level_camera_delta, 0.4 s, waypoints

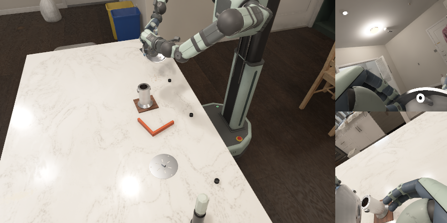R -83 576 1173, 28 21 -94, -86 50 -15, 30, tips 13 18 104, 20 61 105, 5 60 105, -9 34 55. L -107 535 1051, -30 61 73, 66 69 -30, 0, tips 13 -31 103, 17 -41 104, 4 -40 105, -11 -38 103. Base. Camera 1613, 0 70 71, 100 1 0

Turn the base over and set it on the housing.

R530498462534487531499t500500500i500500500m500500500r500500500 L471533455462486467500t505471485i498516491m501513492r500500500 B500500500
